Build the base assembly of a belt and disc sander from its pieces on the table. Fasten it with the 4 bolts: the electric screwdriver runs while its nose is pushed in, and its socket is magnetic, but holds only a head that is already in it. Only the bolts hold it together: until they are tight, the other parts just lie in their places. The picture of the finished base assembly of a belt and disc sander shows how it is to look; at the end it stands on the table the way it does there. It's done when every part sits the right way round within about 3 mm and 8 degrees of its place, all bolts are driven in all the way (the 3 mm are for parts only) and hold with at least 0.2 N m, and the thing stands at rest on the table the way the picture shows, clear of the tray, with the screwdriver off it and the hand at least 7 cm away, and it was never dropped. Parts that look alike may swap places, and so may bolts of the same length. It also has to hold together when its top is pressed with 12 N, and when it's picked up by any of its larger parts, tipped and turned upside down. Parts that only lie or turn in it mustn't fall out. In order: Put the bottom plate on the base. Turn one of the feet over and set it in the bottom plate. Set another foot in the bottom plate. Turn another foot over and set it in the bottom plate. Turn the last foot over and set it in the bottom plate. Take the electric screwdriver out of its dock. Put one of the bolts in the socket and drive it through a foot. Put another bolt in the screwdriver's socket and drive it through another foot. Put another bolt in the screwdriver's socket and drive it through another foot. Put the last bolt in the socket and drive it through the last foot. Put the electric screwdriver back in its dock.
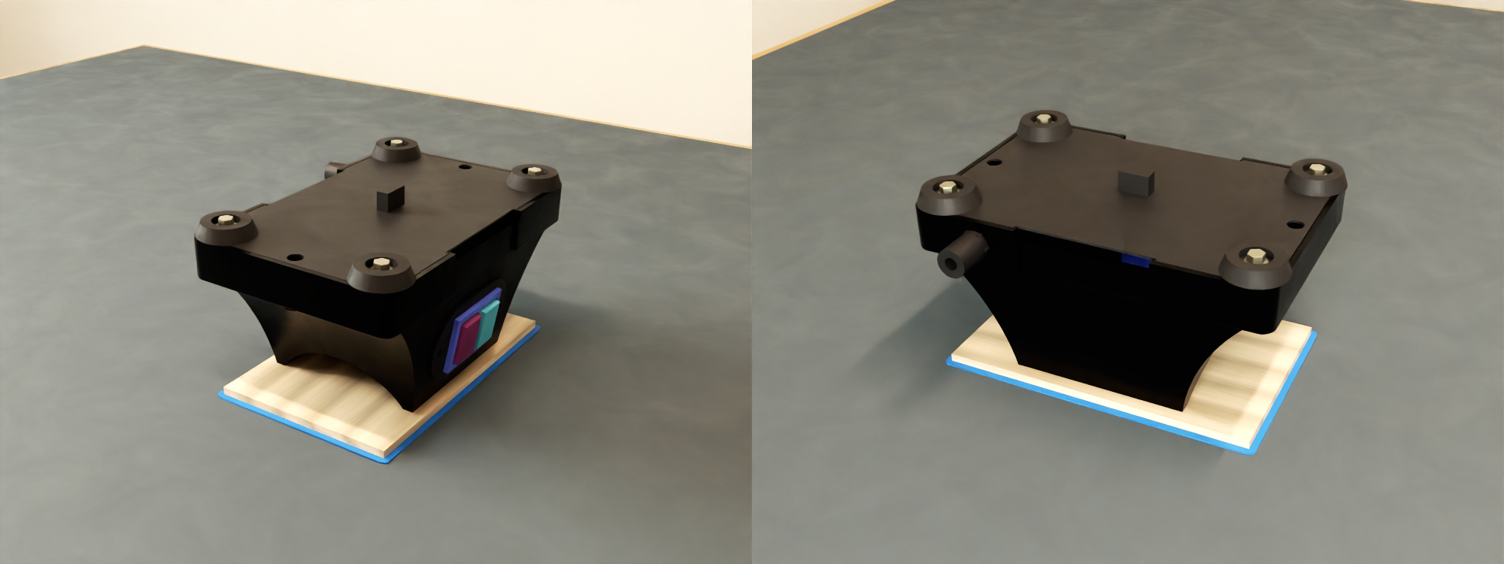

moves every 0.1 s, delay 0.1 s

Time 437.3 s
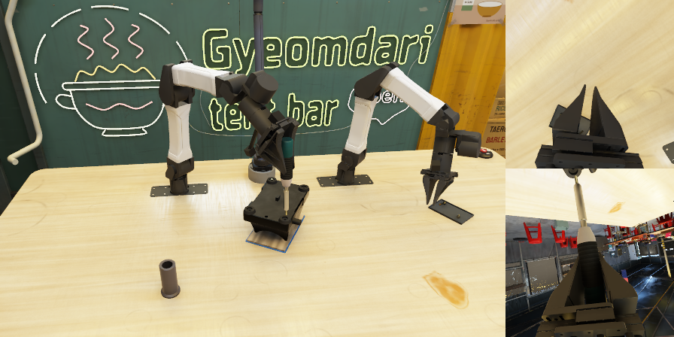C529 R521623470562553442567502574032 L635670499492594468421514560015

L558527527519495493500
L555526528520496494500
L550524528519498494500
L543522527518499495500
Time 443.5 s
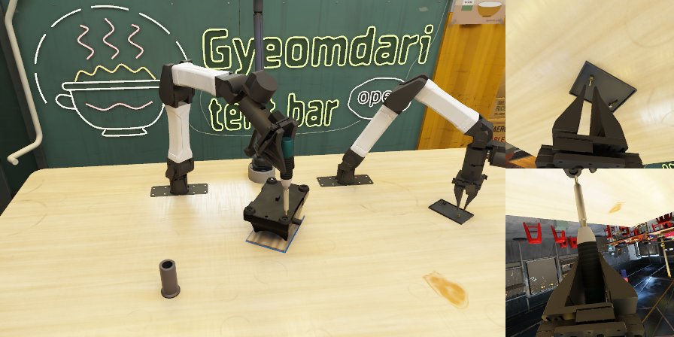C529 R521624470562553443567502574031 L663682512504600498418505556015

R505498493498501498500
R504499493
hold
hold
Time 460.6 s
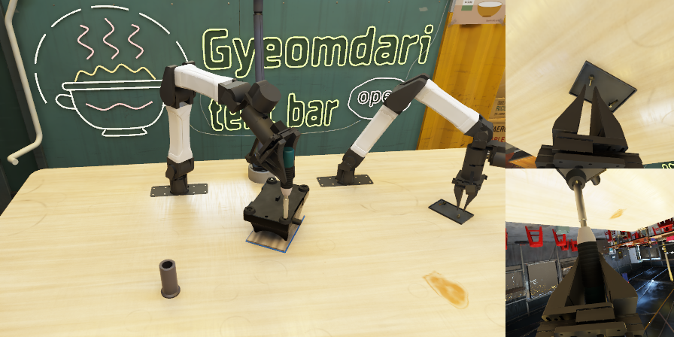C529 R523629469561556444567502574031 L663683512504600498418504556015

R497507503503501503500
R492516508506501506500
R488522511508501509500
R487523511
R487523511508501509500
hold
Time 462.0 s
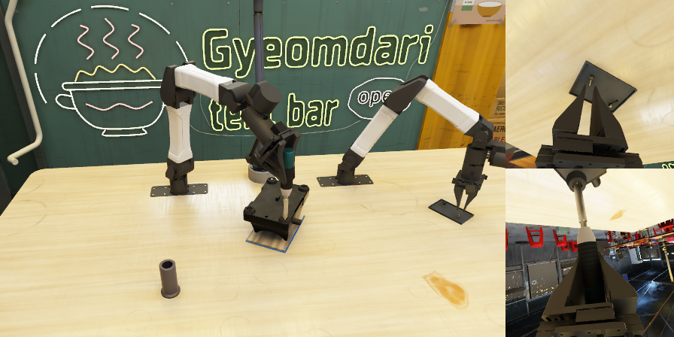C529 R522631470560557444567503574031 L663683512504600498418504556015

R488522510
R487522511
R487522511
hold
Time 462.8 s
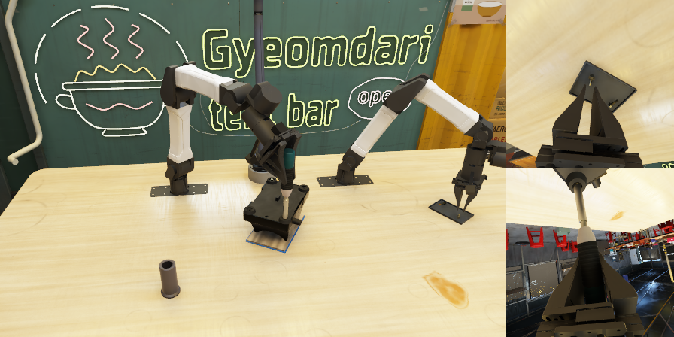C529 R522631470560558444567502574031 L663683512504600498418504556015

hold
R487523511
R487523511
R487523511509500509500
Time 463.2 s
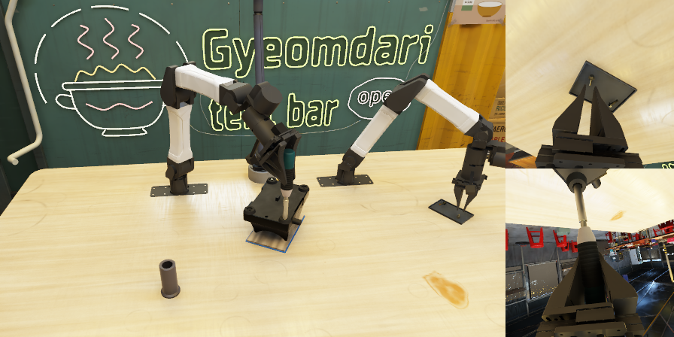C529 R522632469560558444567502574031 L663683512504600498418504556015

R487524511
hold
hold
R488524512
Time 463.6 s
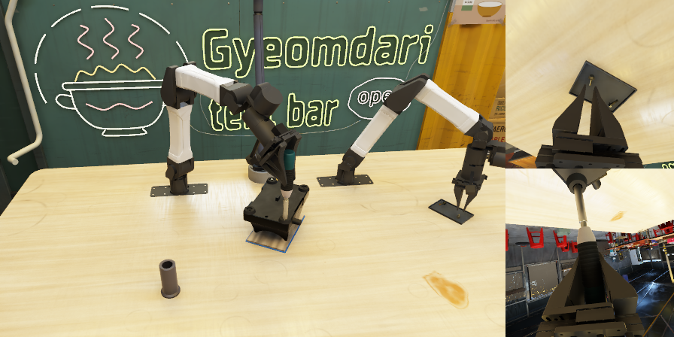C529 R522632469559558444567502574031 L663683512504600498418504556015

hold
hold
R487524512
R487524512509500509500
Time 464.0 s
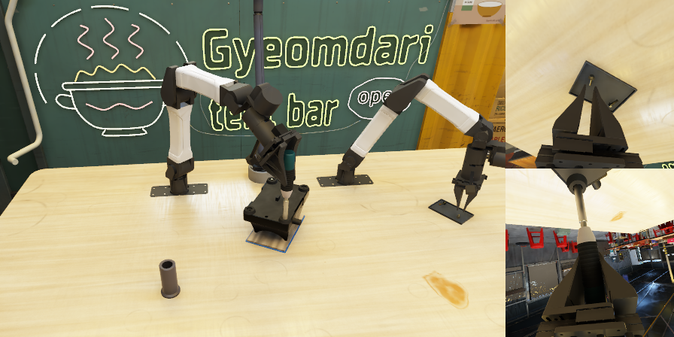C529 R522632469559558445567502574031 L663683512504600498418504556015

hold
hold
hold
R487523512
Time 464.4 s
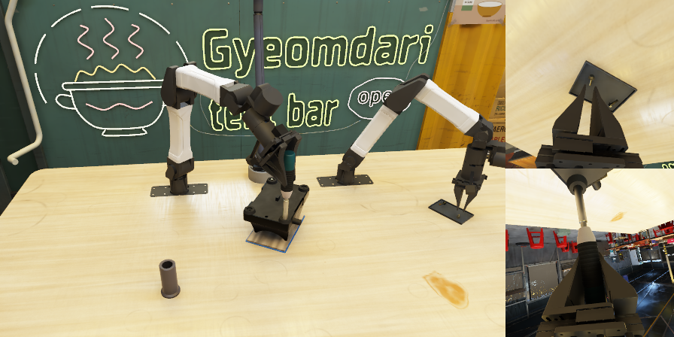C529 R522633469559558445567502574031 L663683512504600498418504556015

R487524512
R487524512509500510500
hold
R487524513
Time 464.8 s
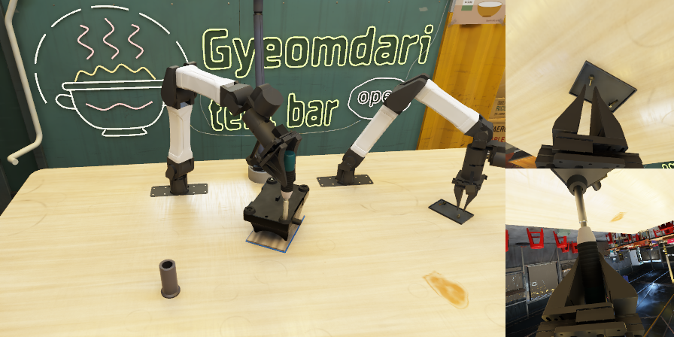C529 R523633469559559445567503575031 L663683512504600498418504556015

hold
R486524512
R485525512
hold
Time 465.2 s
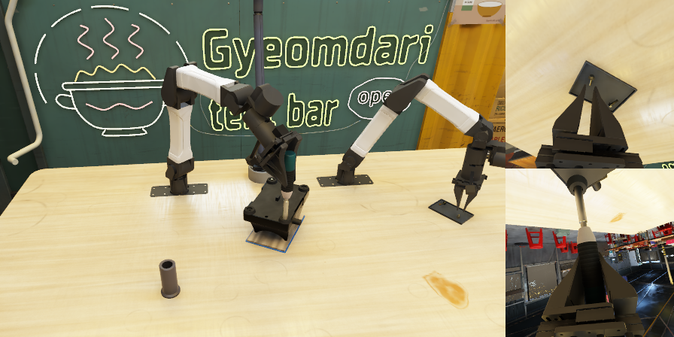C529 R523633469559559445566503575031 L663683512504600498418504556015

R485525513510501510500
R484525513
hold
hold
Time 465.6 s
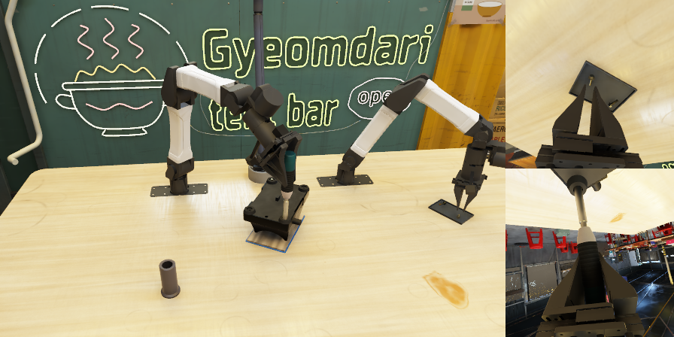C529 R522633469559559445566503575031 L663683512504600498418504557015

hold
hold
hold
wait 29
R489517510507501507500
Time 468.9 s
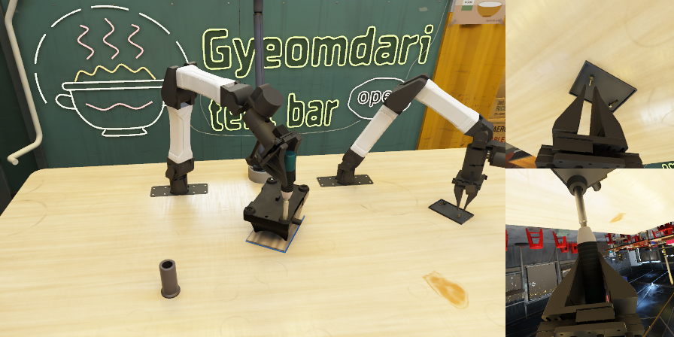C529 R522633469559559445566503575031 L663683512504600498418504557015

R500499501500501500500
R506486495496501495500
R508482493494501493500
R510480490493501492500
R511478489492501491500
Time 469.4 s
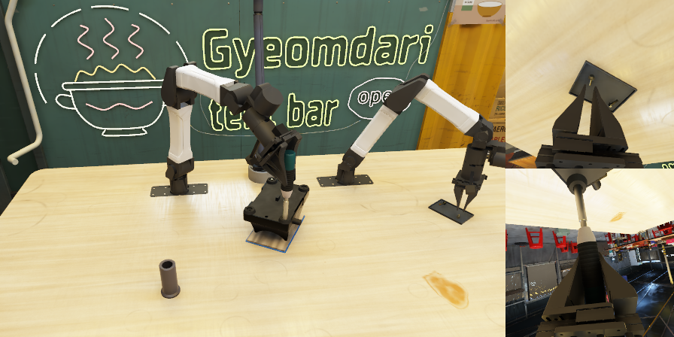C529 R523631469560558444566503575031 L663683512504600498418504557015

R512474488491501490500
R511469489491501489500
R510464489490501488500
R509461490489501488500
R508464493490501489500
R506475495493501492500
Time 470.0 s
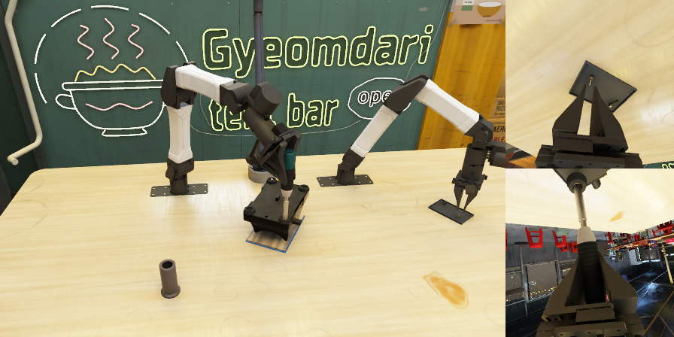C529 R523630469561556444567503575031 L663683512504600498418504557015

R502489497497501496500
R501496498499501498500
hold
hold
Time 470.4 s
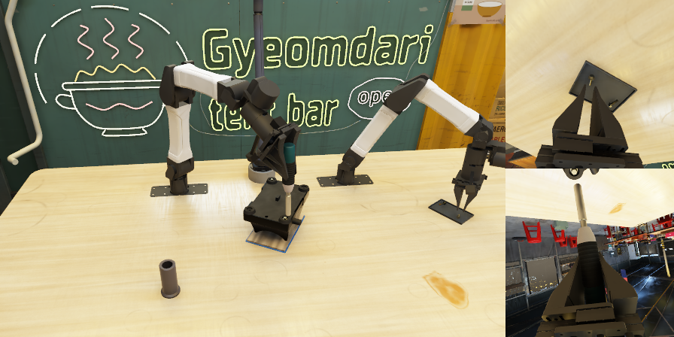C529 R523627469562553442567503575031 L663683512504600498418504557015

hold
hold
hold
hold
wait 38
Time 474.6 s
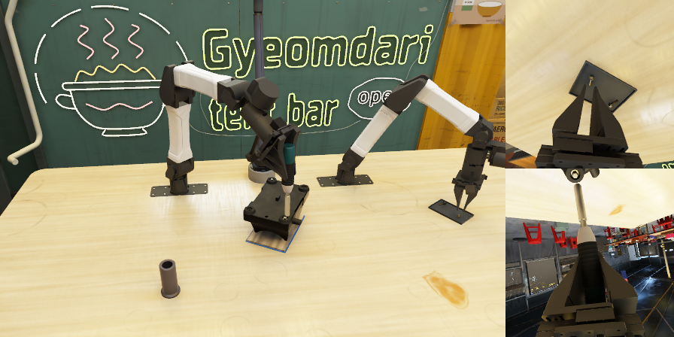C529 R523627469562553443567503575031 L663683512504600498418504557015

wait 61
L499502501
L498505500501501501500
L499509499501501502500
L499513499501500503500
L500513498501500503500
L500511498501500502500
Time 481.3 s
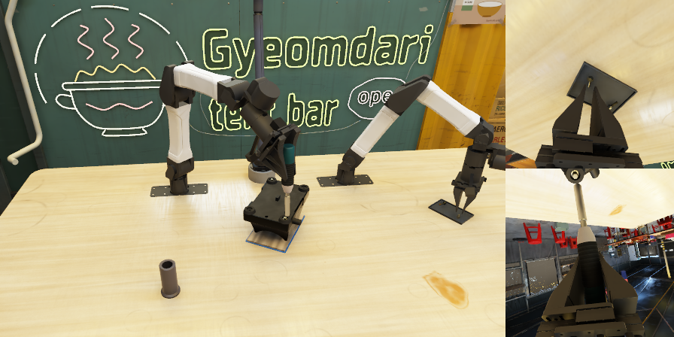C529 R523627469562553443567503575031 L662686512501600499418501557015

hold
L501505498500500501500
hold
hold
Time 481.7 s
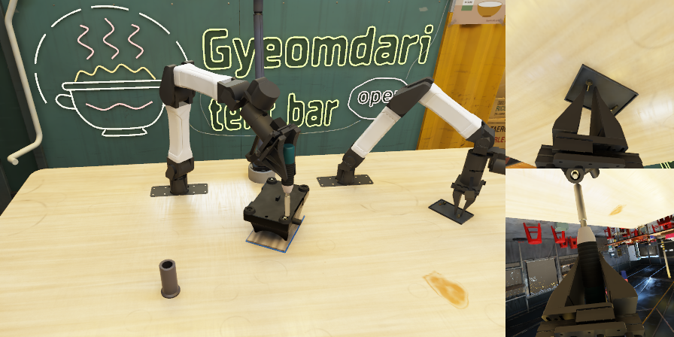C529 R523627469562553443567503575031 L662687512500600500418500557015

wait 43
L502501500
L504503500
L504504499
L503504498
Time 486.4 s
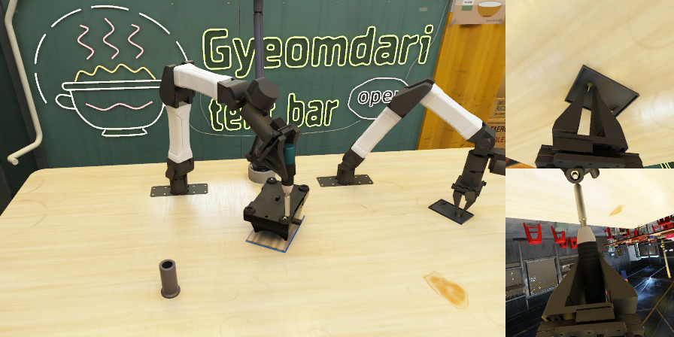C529 R523627469562553443567503575031 L663688512499600500418499557015

hold
hold
L502501498499501500496
hold
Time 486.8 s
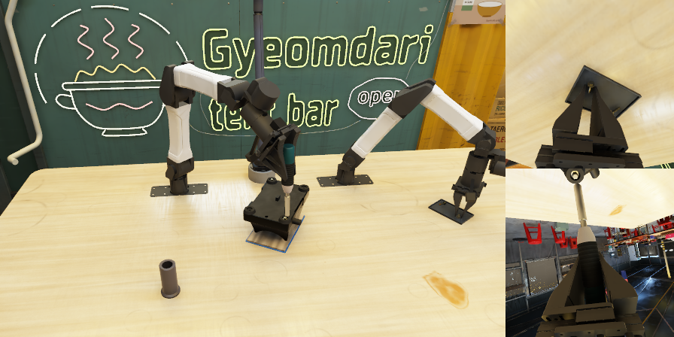C529 R523627469562553443567503575031 L663688512499600500418499557010

hold
hold
L500501499500501500490
hold
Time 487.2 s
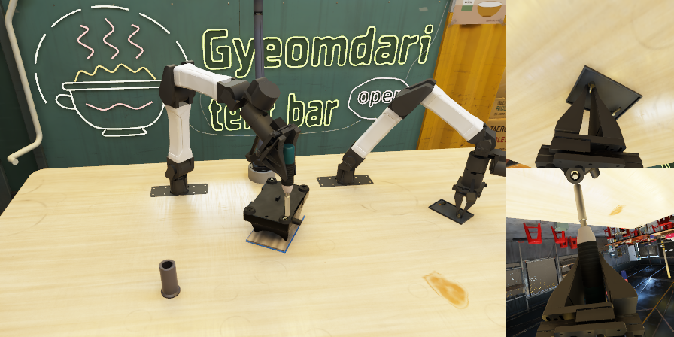C529 R523627469562553443567503575031 L663688512499600500418499557003

hold
L500499499
L500497499499500499500
L500492500498500498500
L499487501498500497500
L499484500497500496500
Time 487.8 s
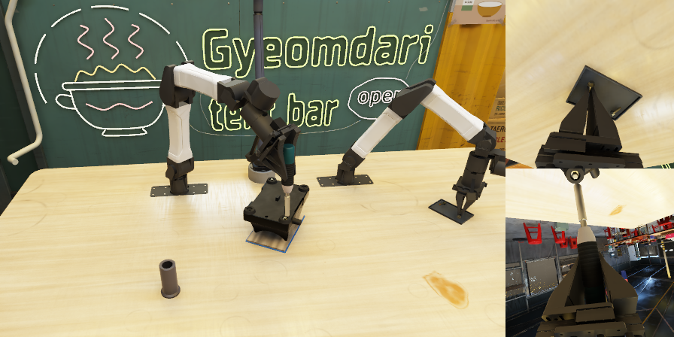C529 R523627469562553443567503575031 L663688512500600500418500557004

L500485500
hold
L501494499
hold
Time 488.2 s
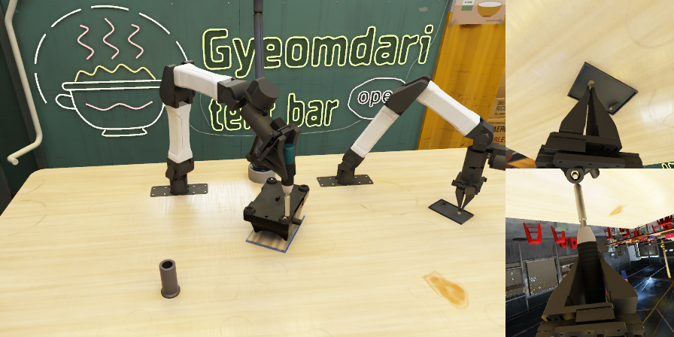C529 R523627469562553443567503575031 L663684512503600498418503556004

hold
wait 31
R503490497 L498496499499500500500
R504486498498503495500 L496493498497500500500
R507482500499506491500 L489488495494500500500
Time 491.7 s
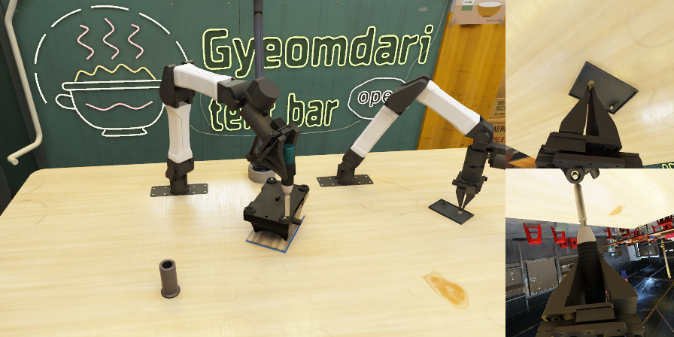C529 R523627469562554443567503575031 L663683512504600498418504556004

R512477504500511486500 L477484489490501502500
R519474509502516481500 L465481482486502504500
R528473513503519476500 L454479475483503505500
R534473515505522472500 L446479471481504507500
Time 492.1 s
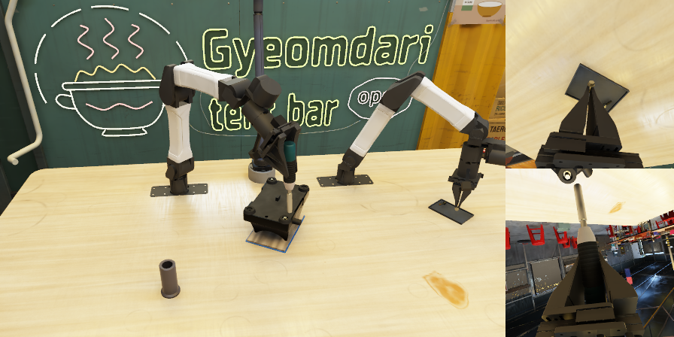C529 R524626472561552441570498571031 L658680511503600493418506557004

R537475516505523470500 L442479470481505508500
R537477517506523468500 L441480470481506509500
R537479518506522468500 L440480472482506510500
R534479517506521469500 L438481474482507510500
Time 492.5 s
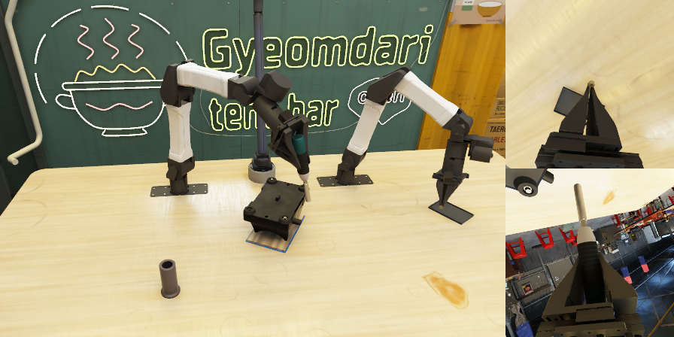C529 R535624481560546434579477556031 L638674503494597476422511562004

R530478514505519471500 L436482476483508511500
R526479510504517474500 L435483478484509512500
R520481505503513478500 L435484480484510512500
R516483501 L435483482485511513500
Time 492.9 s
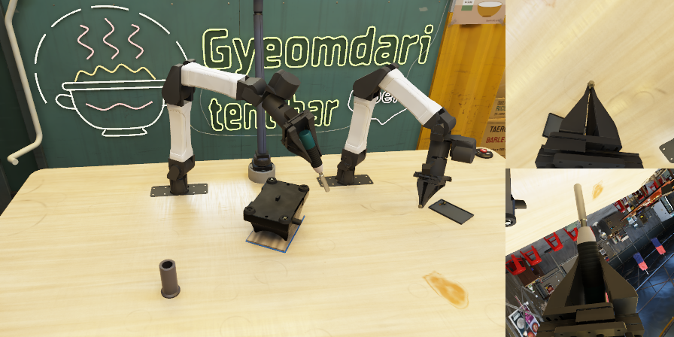C529 R542623488558540430580459543031 L619670497482592464428513568004

L436483485485512514500
L436483488486512514500
L435482490487513515500
L435481492488514516500
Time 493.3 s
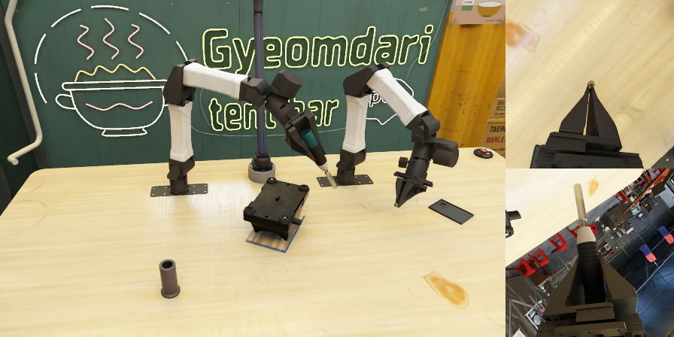C529 R544623489557539428580453538031 L602668494468585458435513575004

L434480494489516517500
L434479497490516518500
L434478499491517519500
L438478501492516519500
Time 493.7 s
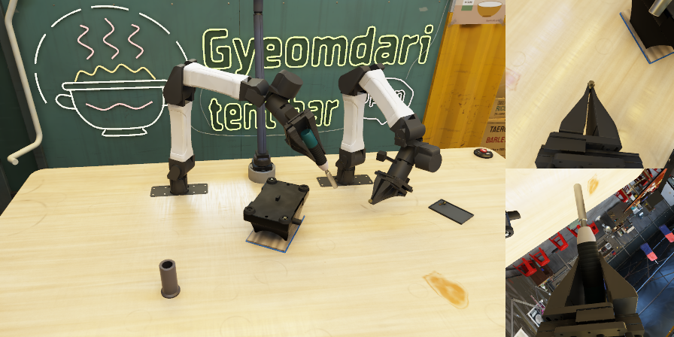C529 R544623489557538427580453538031 L582664492450575457447512584004

L446479501494515517500
L456481501495512514500
L469483499495509510500
L480488498496506507500
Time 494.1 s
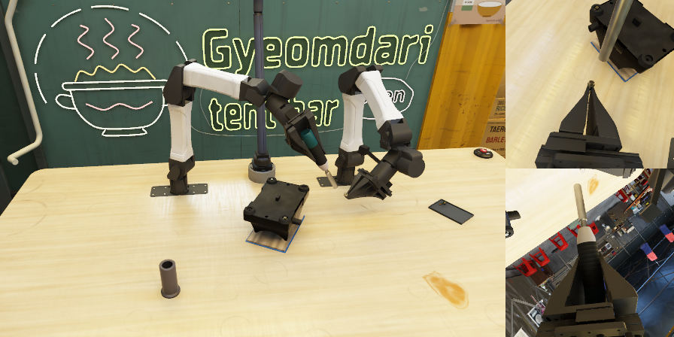C529 R544623489557538427580453538031 L563659493431564464462510592004

L489491498
hold
hold
hold
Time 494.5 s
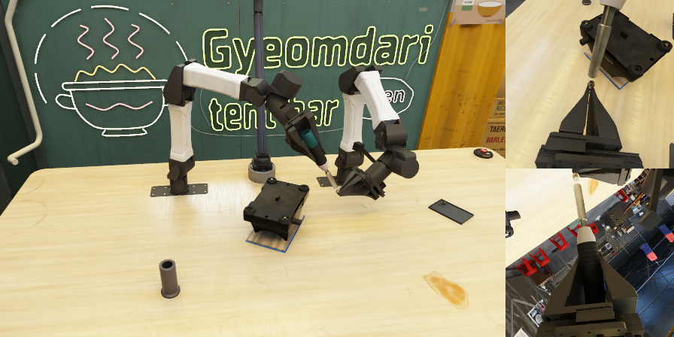C529 R544623489557538427580453538031 L560657493428560466465511593004

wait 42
L499496498499500501500
hold
L498495498498501500500
L497494499
L497494499498501500500
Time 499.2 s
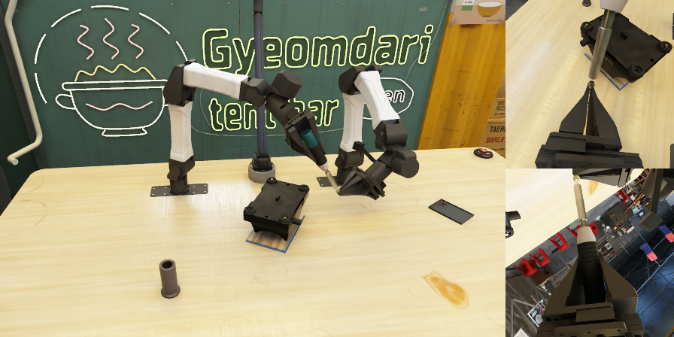C529 R544623489557538427580453538031 L560656493428560466466512593004

L498495499
hold
hold
hold
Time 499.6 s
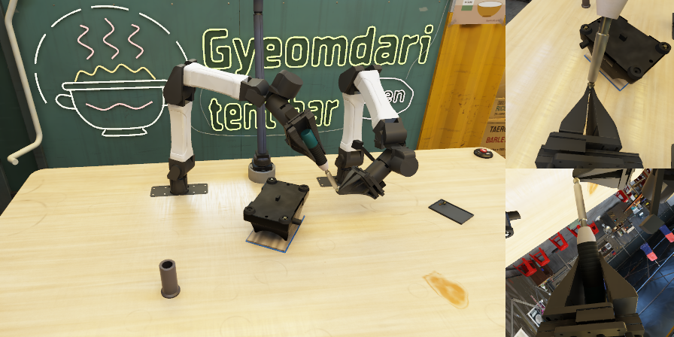C529 R544623489557538427580453538031 L559655493428560466467513593004

hold
hold
hold
hold
hold
hold
hold
hold
hold
hold
hold
hold
hold
hold
R506485496
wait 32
L500497499
hold
L499496499
L498495499
R506490498499501494500 L496491500499501503500
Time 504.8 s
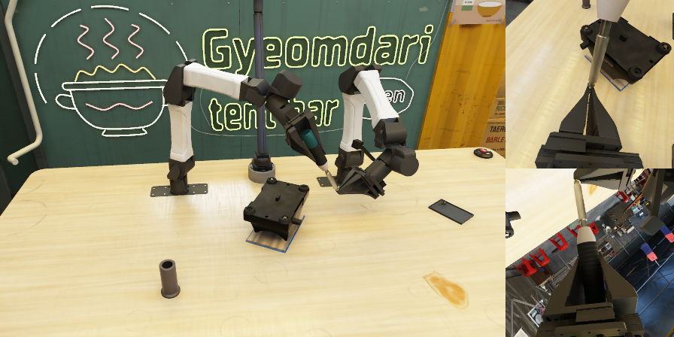C529 R544623489557538427580453538031 L559655493428560465467514593004

R506498501501500496500 L494485500497502506500
R505506505503498499500 L491479500496503510500
R504515509505496502500 L489473501494504513500
R504518511506495503500 L488471501493505515500
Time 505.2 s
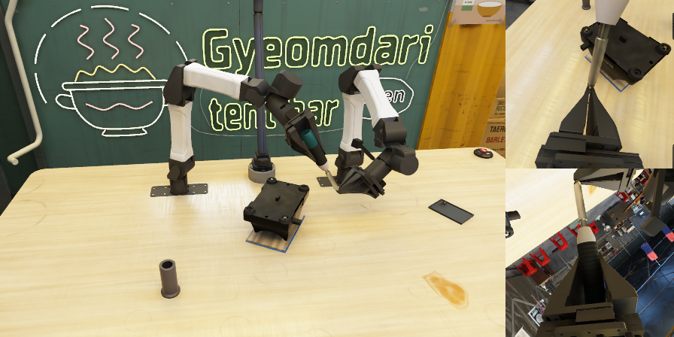C529 R544624489557539428580453538031 L558654492427559465467515593004

R503518510 L489471501
hold
hold
R503509507504497502500 L492478500495503511500
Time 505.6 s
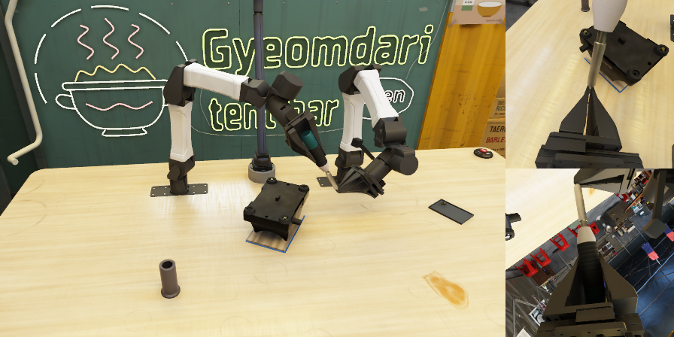C529 R544624490557539428579452537031 L558653492426558465468515594003

R504501504502498500500 L494485500497502508500
R504492500500500497500 L497492500499501504500
R504484496497502494500 L500499500501499500500
R505482495497502492500 L501502500501499499500
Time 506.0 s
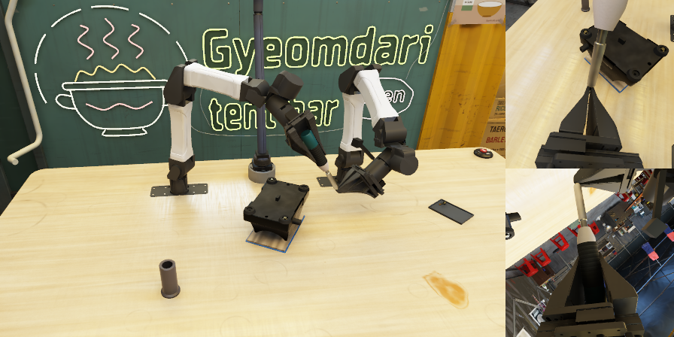C529 R544623489557538427580452537031 L558654492427559465467514593004

L501502500
L501502500
hold
R506484497
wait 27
L500501500501500499514
L500501500501500499512
hold
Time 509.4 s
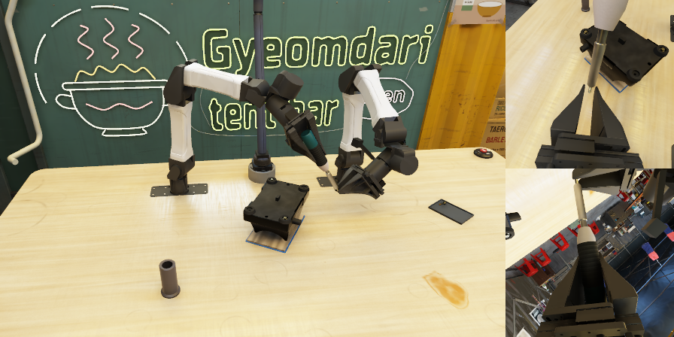C529 R544623489557538427580452537031 L558654492427559465467514593018

hold
hold
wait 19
L504499502499498499500
R506484497497501493500 L509496504497496499500
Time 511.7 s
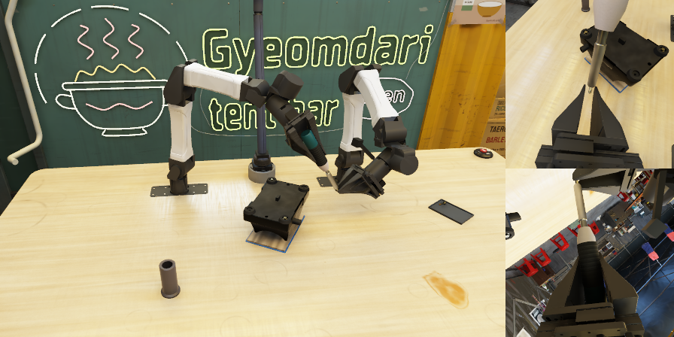C529 R544623489557538427580452537031 L558653492427559465467514593016

R506484498496499494500 L514493506495494498500
R507483499495497496500 L519492506495492497500
R506482503493491501500 L529495506493489493500
R505481509491483506500 L542500506492487486500
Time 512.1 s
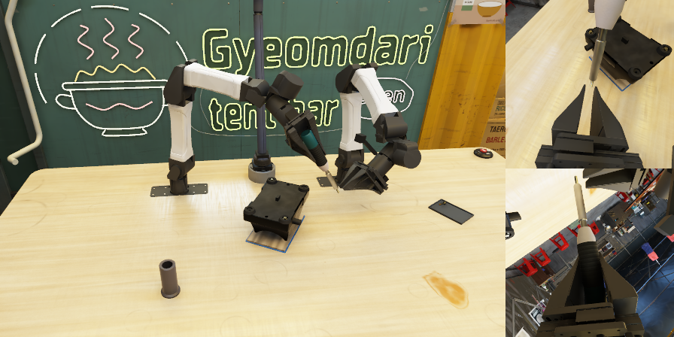C529 R544623489557538428580453538031 L564651494432558456460520589016

R503482517488476512500 L553507507493486480500
R500487525486469517500 L559515507495486476505
R497491531484465519500 L562521509499487474500
R495494534483462520500 L562524512502489474497
